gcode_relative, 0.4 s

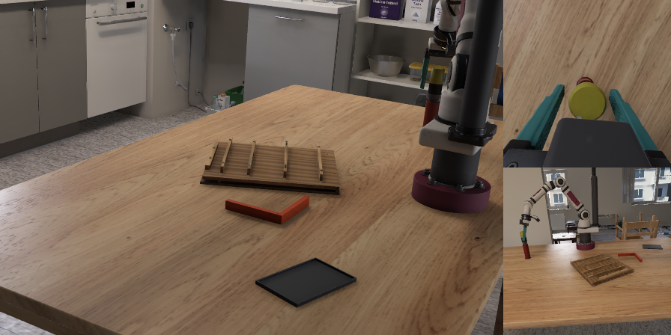R 179 -457 163, 11 -28 -95, -93 -37 0, 64. Camera -309 1556 567, 44 -84 -32, -87 -49 6

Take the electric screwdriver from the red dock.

G91 G1 X1.8 Y-5.7 Z-17.5
